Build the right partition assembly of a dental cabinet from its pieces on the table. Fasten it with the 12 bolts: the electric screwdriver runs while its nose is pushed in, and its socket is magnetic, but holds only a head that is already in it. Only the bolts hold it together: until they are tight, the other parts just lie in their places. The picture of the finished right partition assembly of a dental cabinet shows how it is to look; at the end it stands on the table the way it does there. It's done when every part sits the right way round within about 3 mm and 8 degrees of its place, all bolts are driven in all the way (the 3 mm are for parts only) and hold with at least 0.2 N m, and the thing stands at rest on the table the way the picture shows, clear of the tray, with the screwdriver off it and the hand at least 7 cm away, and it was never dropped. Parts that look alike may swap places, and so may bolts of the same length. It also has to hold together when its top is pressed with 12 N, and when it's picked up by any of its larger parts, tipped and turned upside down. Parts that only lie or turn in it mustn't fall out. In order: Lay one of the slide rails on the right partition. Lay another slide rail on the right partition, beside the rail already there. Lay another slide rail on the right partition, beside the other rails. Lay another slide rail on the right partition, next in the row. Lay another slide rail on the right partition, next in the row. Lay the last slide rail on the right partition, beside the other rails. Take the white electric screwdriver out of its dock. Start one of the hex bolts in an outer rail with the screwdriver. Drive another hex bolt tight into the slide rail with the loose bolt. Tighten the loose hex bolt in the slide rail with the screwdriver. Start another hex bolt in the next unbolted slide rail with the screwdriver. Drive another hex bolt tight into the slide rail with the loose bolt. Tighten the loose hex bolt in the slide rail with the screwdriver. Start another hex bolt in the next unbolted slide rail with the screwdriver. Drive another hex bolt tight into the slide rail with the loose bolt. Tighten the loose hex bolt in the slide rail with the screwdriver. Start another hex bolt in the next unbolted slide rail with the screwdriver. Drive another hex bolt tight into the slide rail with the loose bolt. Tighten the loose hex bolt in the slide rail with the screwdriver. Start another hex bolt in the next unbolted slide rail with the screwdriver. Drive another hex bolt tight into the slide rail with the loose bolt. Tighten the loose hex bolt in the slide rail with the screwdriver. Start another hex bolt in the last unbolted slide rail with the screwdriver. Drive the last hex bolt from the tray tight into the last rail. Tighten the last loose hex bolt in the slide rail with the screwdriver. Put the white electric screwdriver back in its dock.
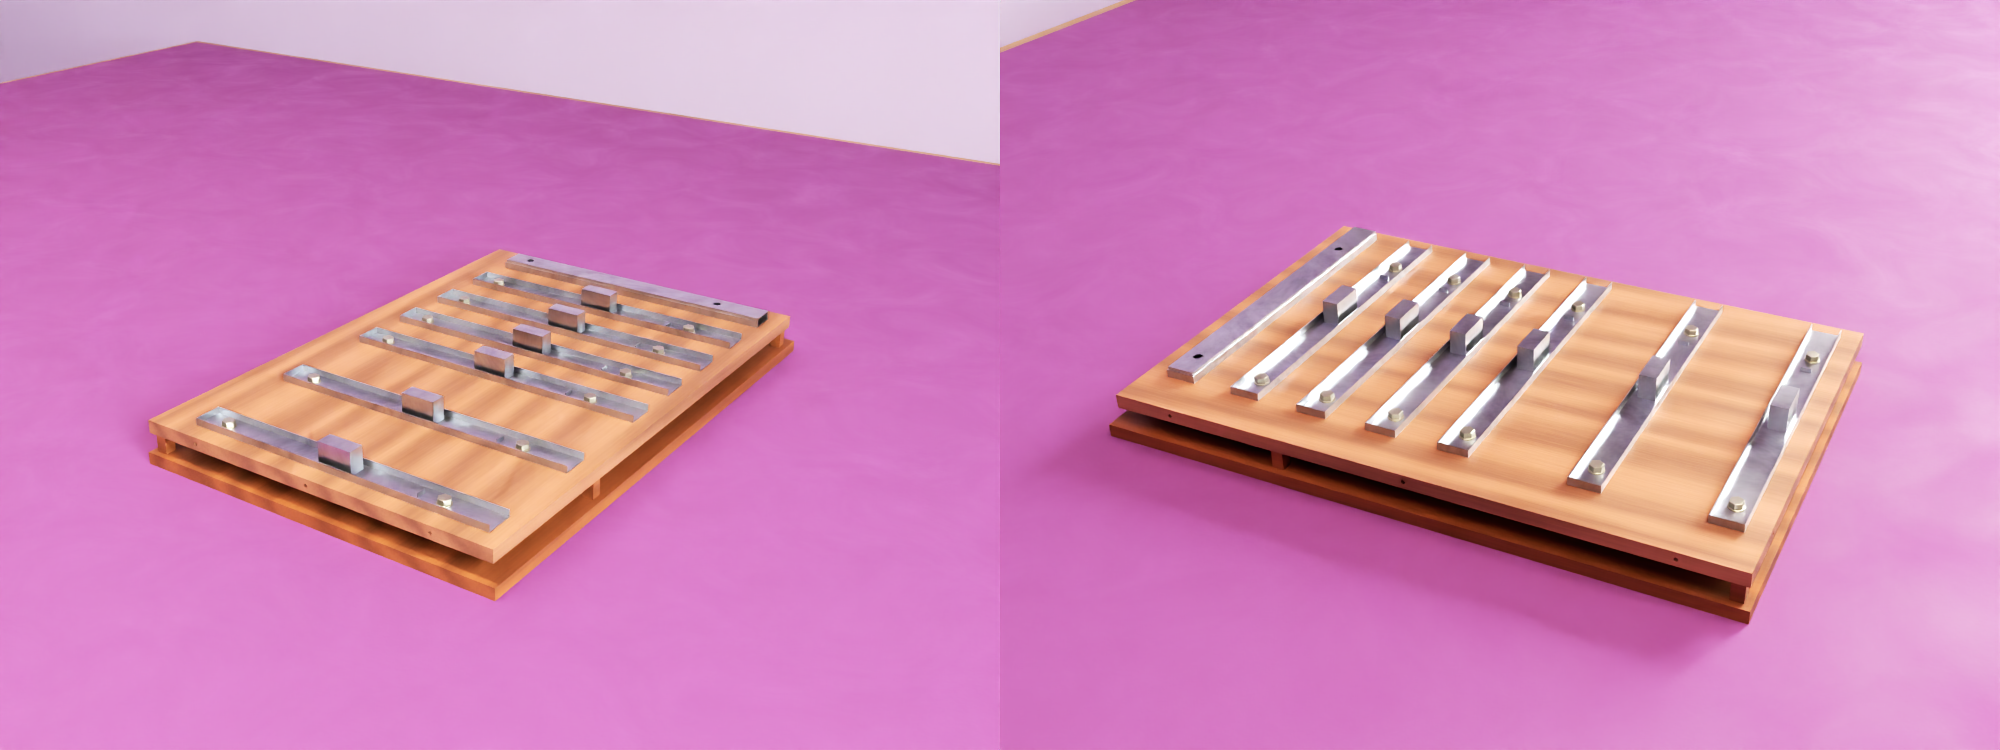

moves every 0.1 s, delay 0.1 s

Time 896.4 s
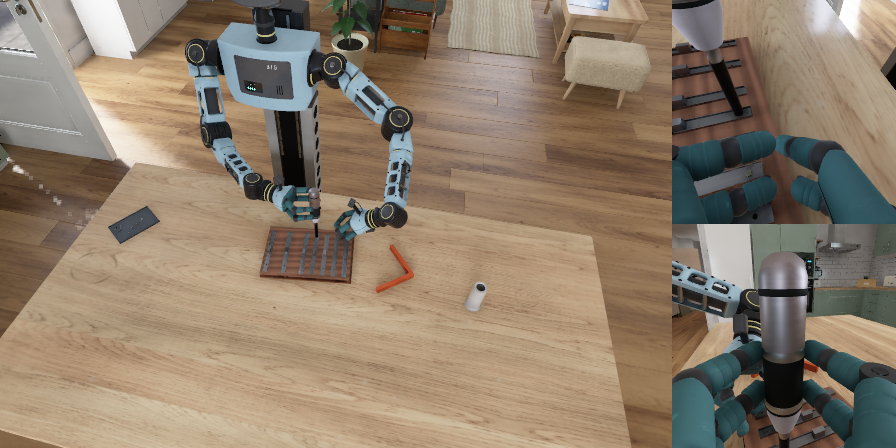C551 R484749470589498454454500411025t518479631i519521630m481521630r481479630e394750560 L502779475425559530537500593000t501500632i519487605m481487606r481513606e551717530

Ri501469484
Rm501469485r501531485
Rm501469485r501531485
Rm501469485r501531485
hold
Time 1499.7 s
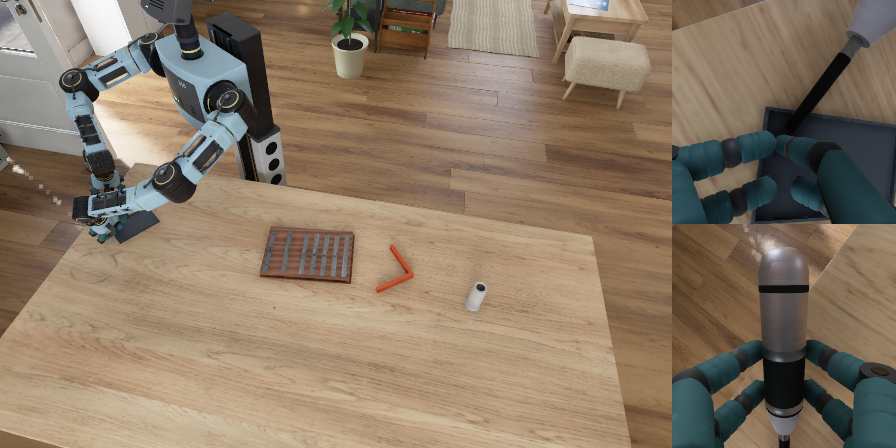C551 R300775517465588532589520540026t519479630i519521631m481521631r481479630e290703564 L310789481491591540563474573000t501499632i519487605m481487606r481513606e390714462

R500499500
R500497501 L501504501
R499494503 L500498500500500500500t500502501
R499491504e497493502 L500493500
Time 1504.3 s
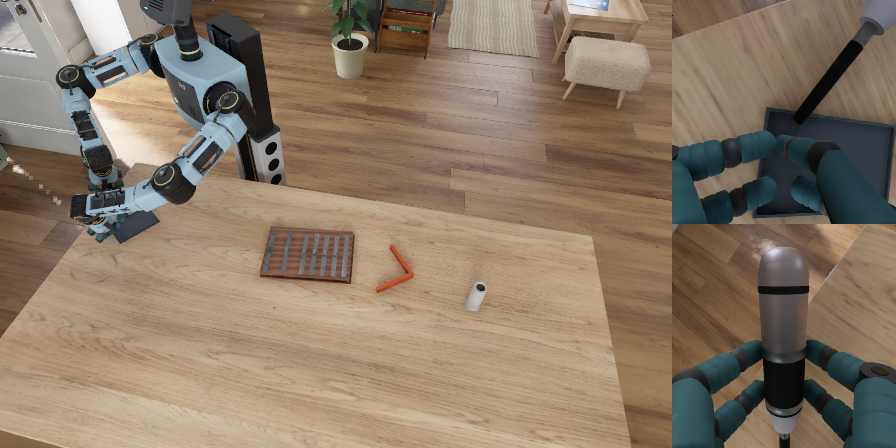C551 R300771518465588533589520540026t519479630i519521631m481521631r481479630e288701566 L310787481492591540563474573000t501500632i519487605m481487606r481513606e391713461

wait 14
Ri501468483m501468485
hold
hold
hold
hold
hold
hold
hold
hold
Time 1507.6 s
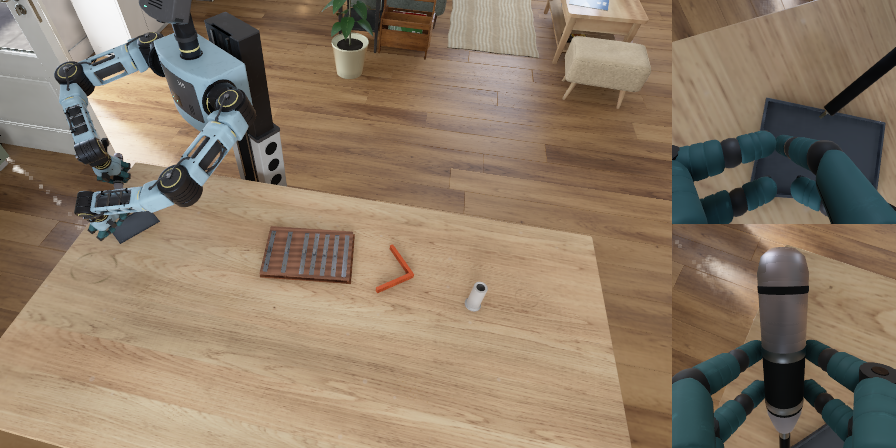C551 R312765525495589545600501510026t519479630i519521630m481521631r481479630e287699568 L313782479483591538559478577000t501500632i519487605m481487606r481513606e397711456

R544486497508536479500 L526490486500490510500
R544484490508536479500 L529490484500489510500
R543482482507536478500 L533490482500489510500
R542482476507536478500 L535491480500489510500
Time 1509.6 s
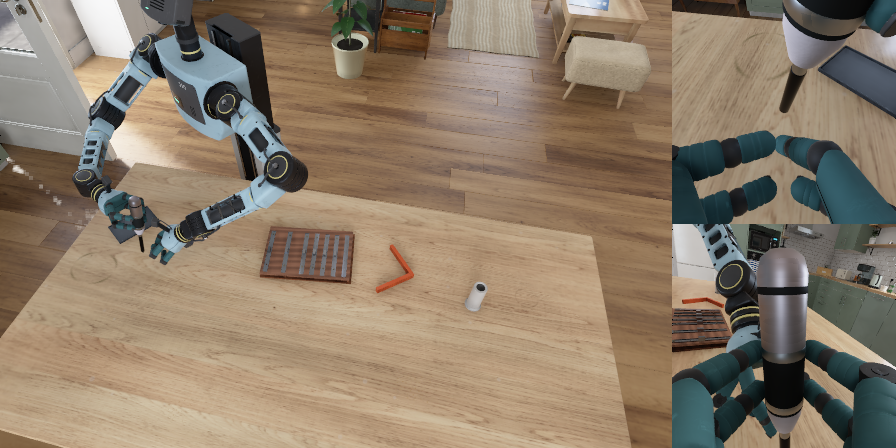C551 R355741451578509438440483422026t519479630i519521630m481521631r481479630e304728561 L362772446423563506507499600000t501500632i519487605m481487606r481513606e470698456

R487497454505528484500 L507499498499496504500
R489498467504521489500 L505499499499496503500
R493499482502513493500
hold
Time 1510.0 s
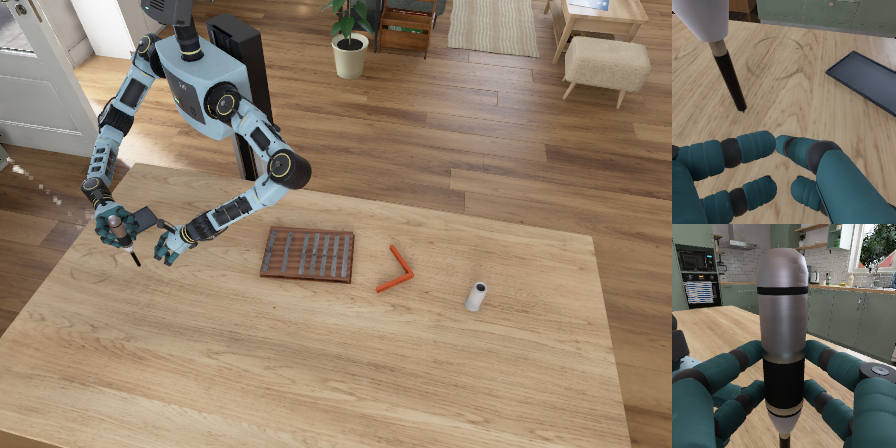C551 R350741435558502419419499442026t519479630i519521630m481521631r481479630e312732556 L364772445420560502502500600000t501500632i519487605m481487606r481513606e472697458

hold
R500498501500501500500
hold
hold
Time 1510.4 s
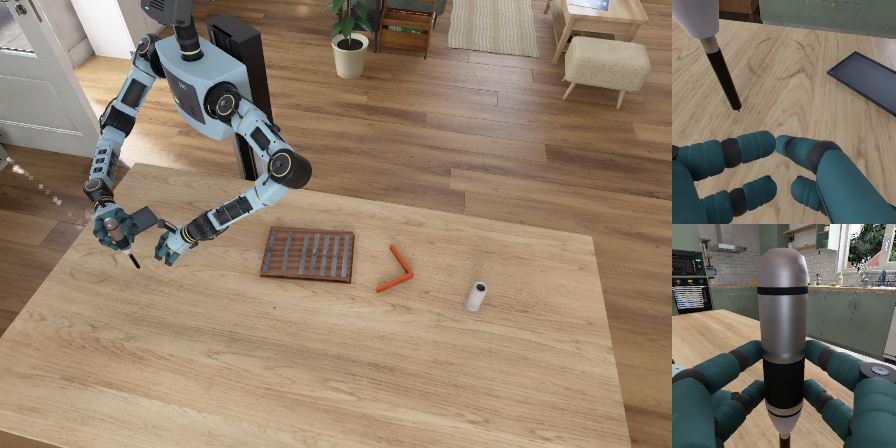C551 R349741434555501417417501445026t519479630i519521630m481521631r481479630e313732556 L364772445420560501502500600000t501500632i519487605m481487606r481513606e472697458

hold
hold
B496503500
B489509500
L502499502500500501500 B480515500
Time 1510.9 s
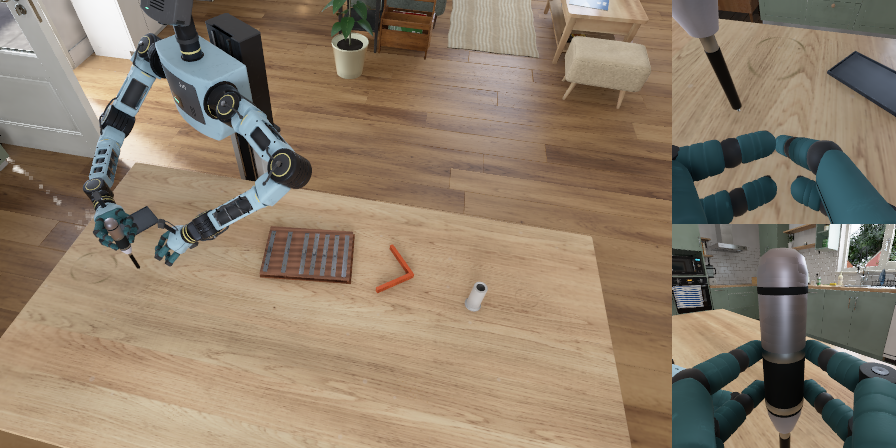C551 R350741434555501417417501445026t519479630i519521630m481521631r481479630e314732556 L364772445420560501502500600000t501500632i519487605m481487606r481513606e473697458

B472520500
B466525500
B460530499
B455534499
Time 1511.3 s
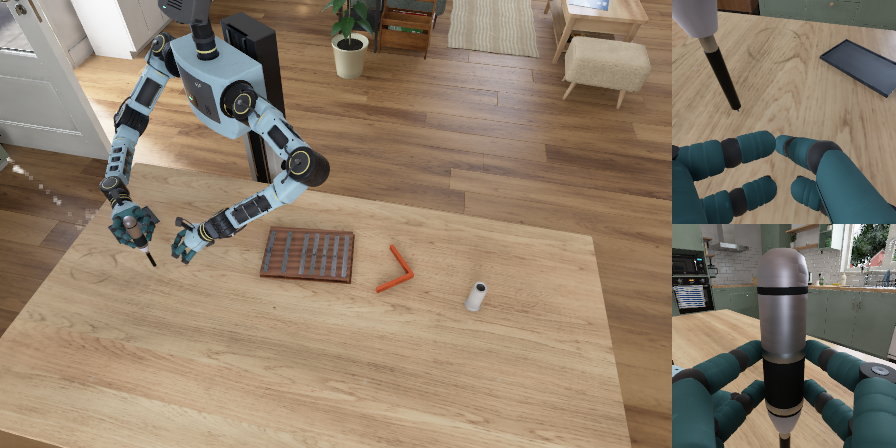C551 R364740436555502417417500445026t519479630i519521630m481521631r481479630e327732558 L379772447419559501501500600000t501500632i519487605m481487606r481513606e488697460

B451537500
B448539500
B447540499
B447540499
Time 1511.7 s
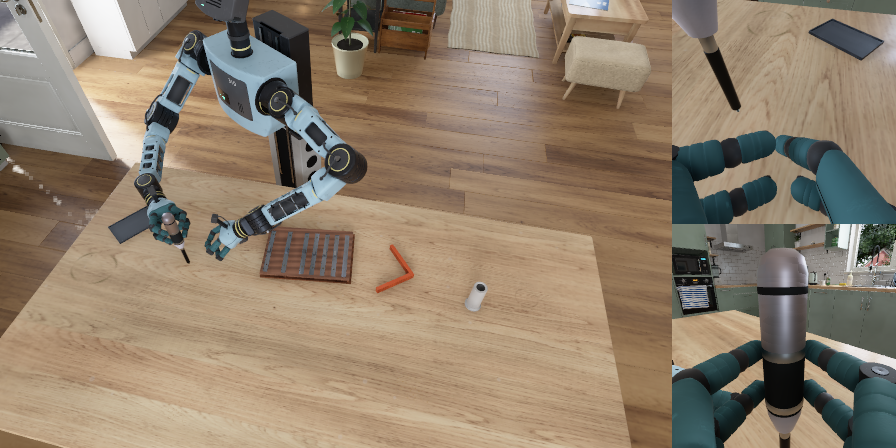C551 R391741439555502417417500445026t519479630i519521630m481521631r481479630e354732561 L405772450419559501502500600000t501500632i519487605m481487606r481513606e514697463

B447539500
B450538500
B454535499
B458531499
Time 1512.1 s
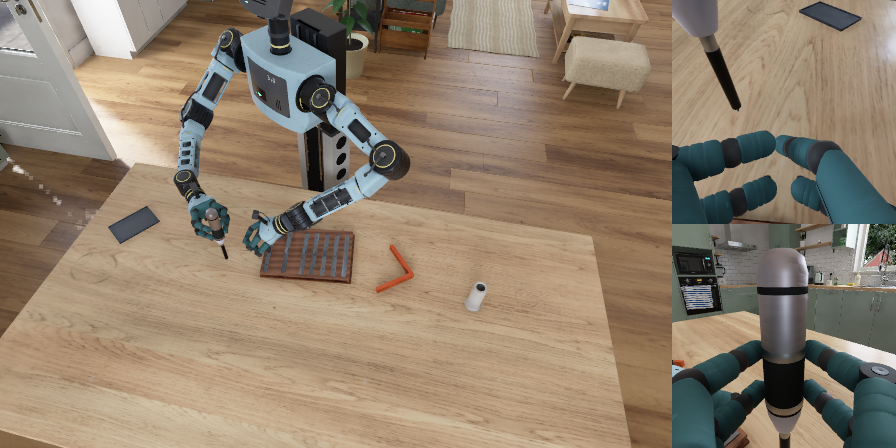C551 R419740443555502416416500445026t519479630i519521630m481521631r481479630e383732565 L434772454419559501502500600000t501500632i519487605m481487606r481513606e542697466

B463527500
B470523500
B478517500
B486511500
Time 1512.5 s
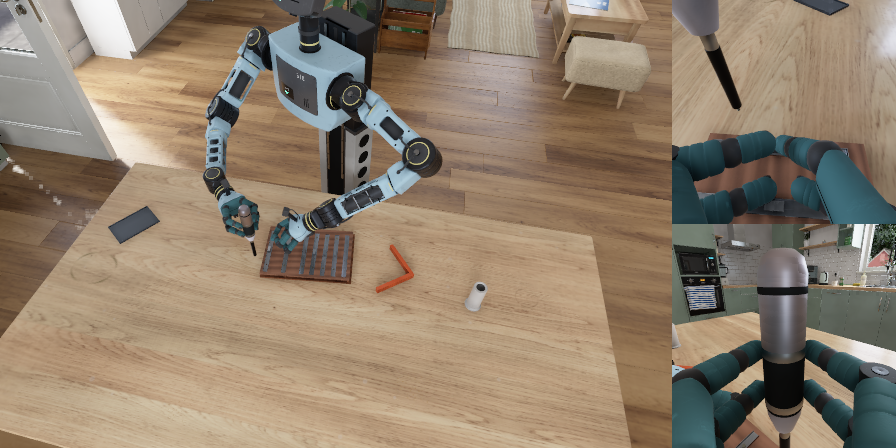C551 R440740446555502416416500445026t519479630i519521630m481521631r481479630e403732567 L455772456419559502502500600000t501500632i519487605m481487606r481513606e562697469

B493505500
hold
hold
L500498502
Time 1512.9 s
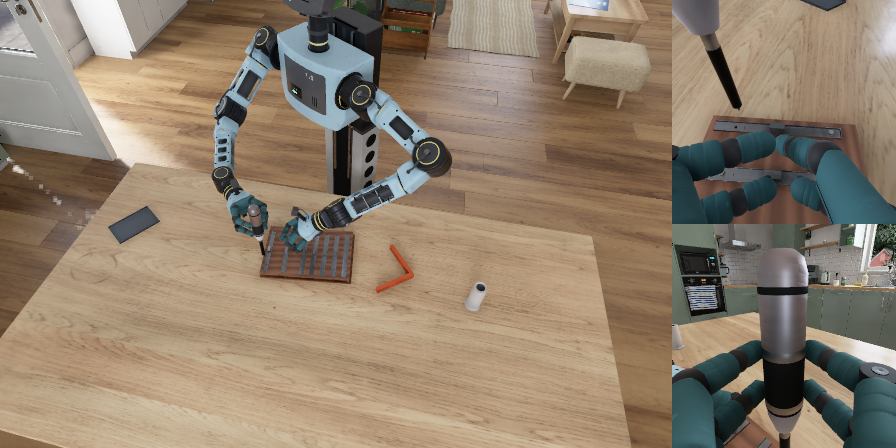C551 R444741446555502416416500445026t519479630i519521630m481521631r481479630e408732568 L459772457419559502502500600000t501500632i519487605m481487606r481513606e567697469

hold
hold
hold
hold
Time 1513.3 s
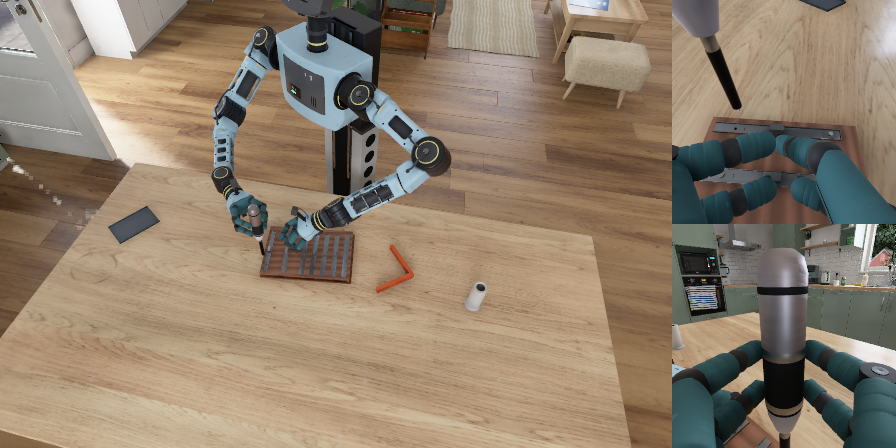C551 R444740446555502416416500445026t519479630i519521630m481521631r481479630e408732568 L459772457419559502502500600000t501500632i519487605m481487606r481513606e567697470

hold
hold
hold
hold
hold
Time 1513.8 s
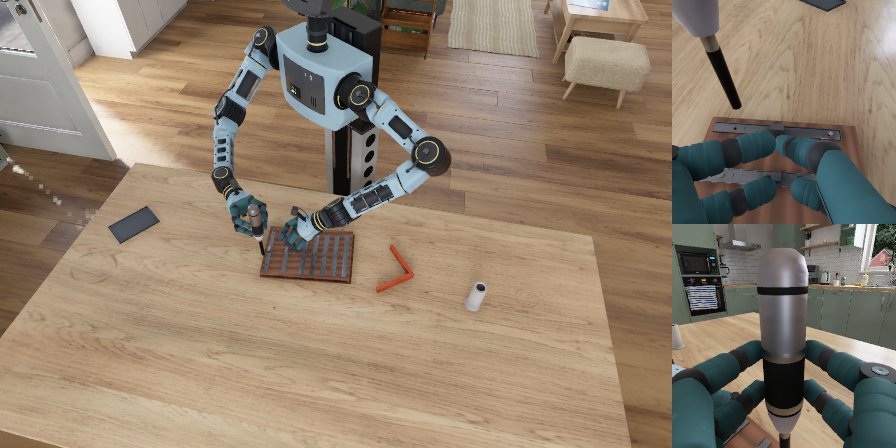C551 R444740446555502416416500445026t519479630i519521630m481521631r481479630e408732568 L459772457419559502502500600000t501500632i519487605m481487606r481513606e567697470

hold
Rt500519492
hold
hold
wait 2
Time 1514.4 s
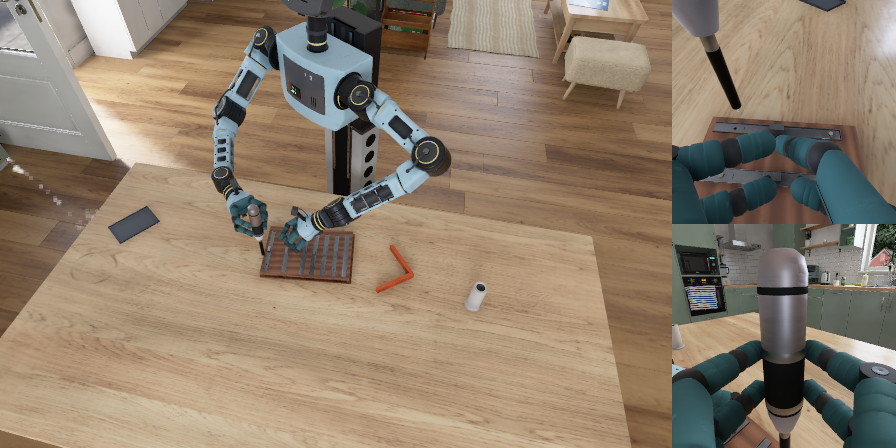C551 R444740446555502416416500445026t519479630i519521630m481521631r481479630e408732568 L459772457419559502502500600000t501500632i519487605m481487606r481513606e567697470

hold
hold
hold
hold
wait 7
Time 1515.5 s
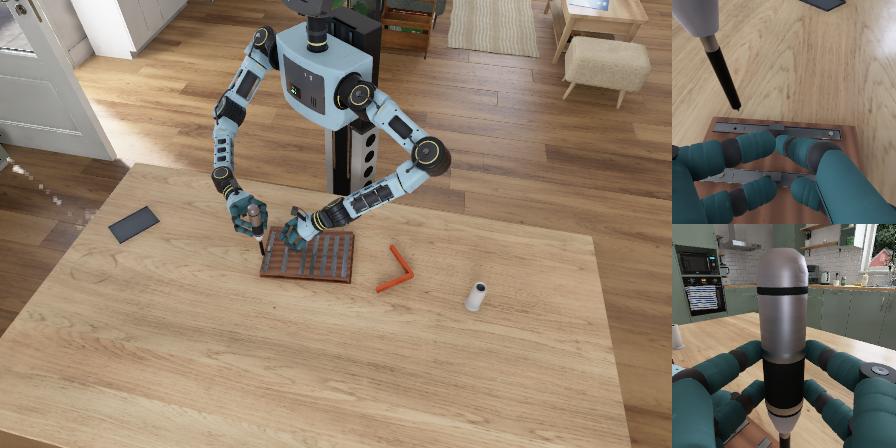C551 R444740446555502416416500445026t519479630i519521630m481521631r481479630e408732568 L459772457419559502502500600000t501500632i519487605m481487606r481513606e567697470

hold
hold
hold
hold
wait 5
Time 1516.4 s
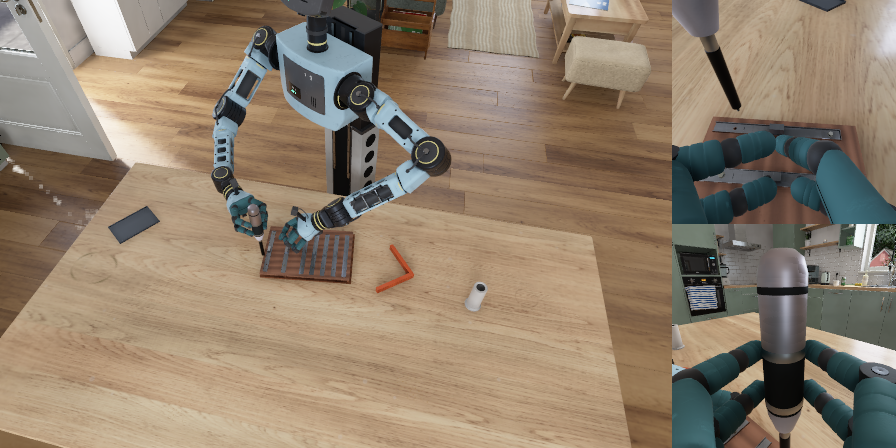C551 R444740446555502416416500445026t519479630i519521630m481521631r481479630e408732568 L459772457419559502502500600000t501500632i519487605m481487606r481513606e567697470

hold
Rr501531484
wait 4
Ri501469485
hold
Rm501468484
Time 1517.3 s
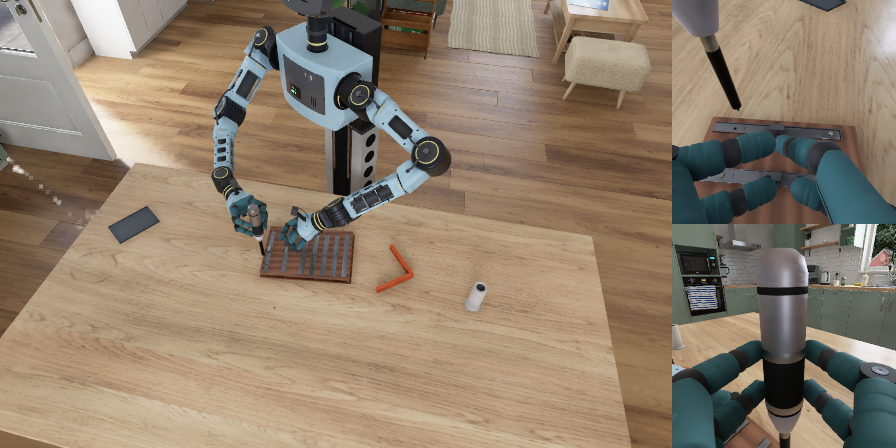C551 R444740446555502416416500445026t519479630i519521630m481521631r481479630e408732568 L459772457419559502502500600000t501500632i519487605m481487606r481513606e567697470

hold
hold
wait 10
Rt500519493
hold
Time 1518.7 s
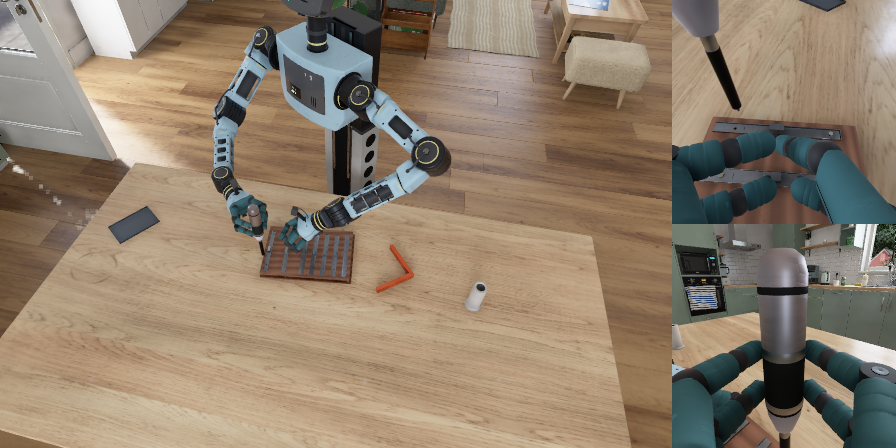C551 R444740446555502416416500445026t519479630i519521630m481521631r481479630e408732568 L459772457419559502502500600000t501500632i519487605m481487606r481513606e567697470

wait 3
R501499501
R503503497 L500501501
R506507493e518504490 L501503500
R505510493 L501505499
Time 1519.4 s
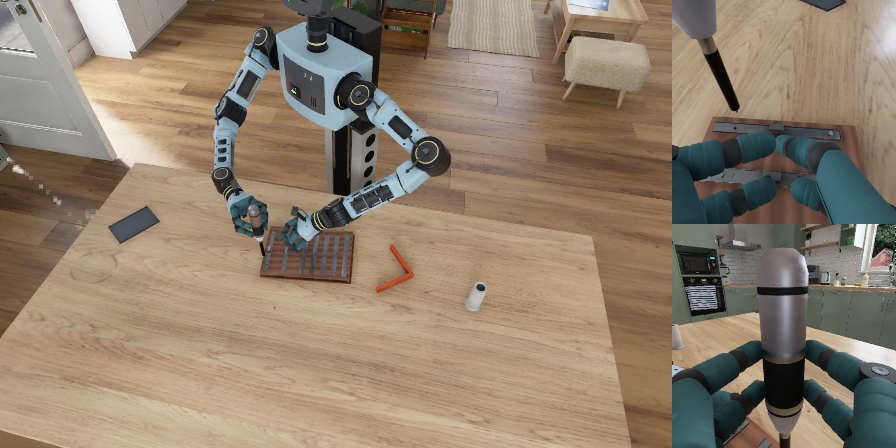C551 R444741445555502416416500445026t519479630i519521630m481521631r481479630e409732567 L459772457419559502502500600000t501500632i519487605m481487606r481513606e567697470

R504511496 L502506498
R502509500 L502507499
R500506501 L502508498
R500503502 L502508498
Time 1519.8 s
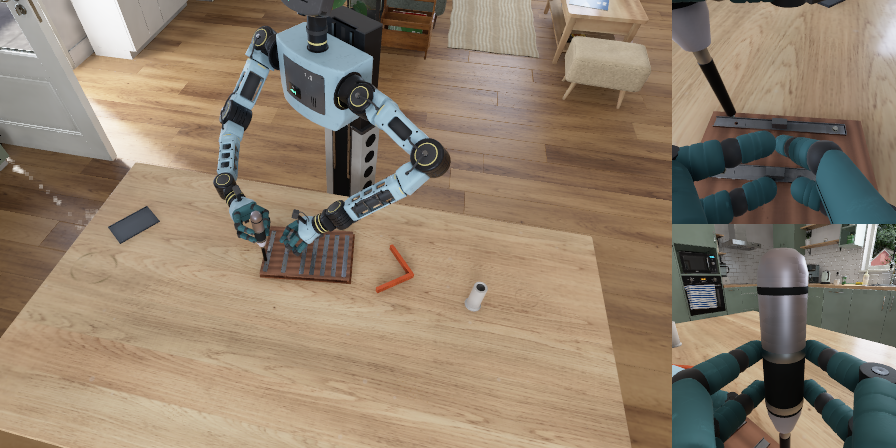C551 R446745443555501416416500445026t519479630i519521630m481521631r481479630e414734565 L460774456419559502502500600000t501500632i519487605m481487606r481513606e567698469

R500502502 L502507498
R501502502 L502506499
R501501502 L502505499
hold
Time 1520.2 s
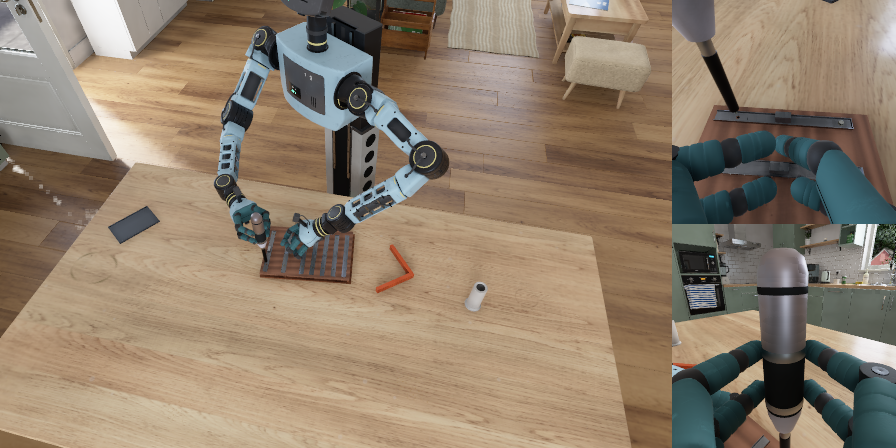C551 R446746443555502416416500445026t519479630i519521630m481521631r481479630e415734565 L460777455419559502502500600000t501500632i519487605m481487606r481513606e566700469

R500499502
hold
hold
hold
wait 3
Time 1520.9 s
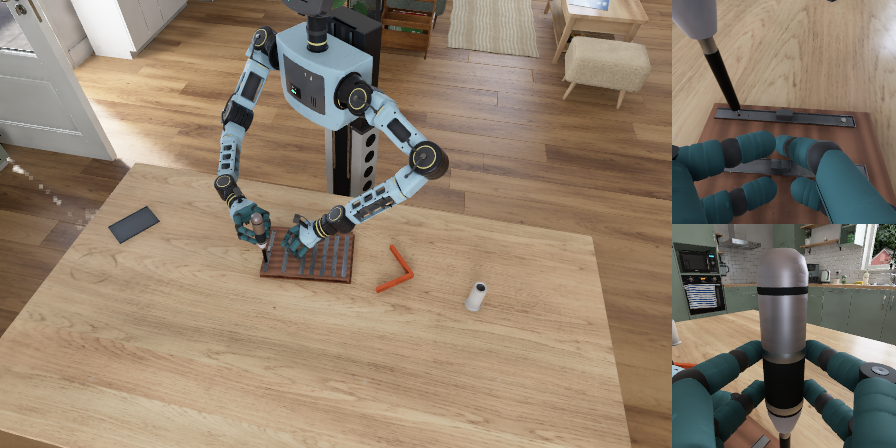C551 R446747443555502416416500445026t519479630i519521630m481521631r481479630e415735565 L460778454419559502502500600000t501500632i519487605m481487606r481513606e566700469

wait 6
R500499502
R500500501
R500501501
R500501501
R500501502
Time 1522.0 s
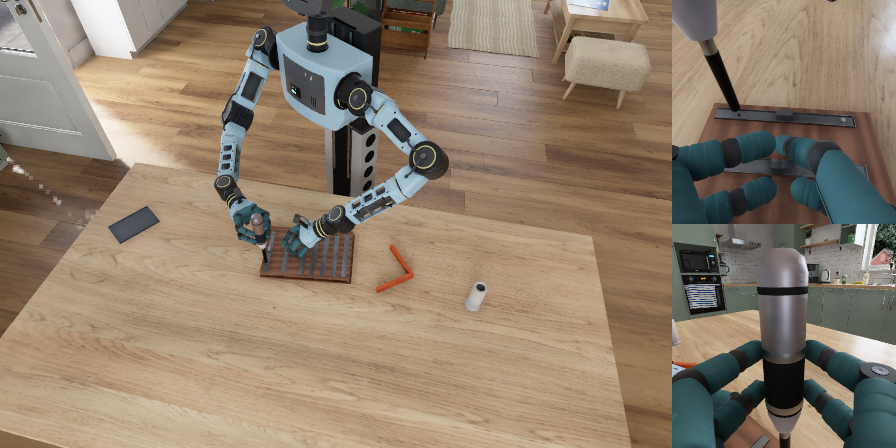C551 R446747443555502416416500445026t519479630i519521630m481521631r481479630e415735565 L460778454419559502502500600000t501500632i519487605m481487606r481513606e566700469

R500501502
R500501502
hold
R500500501
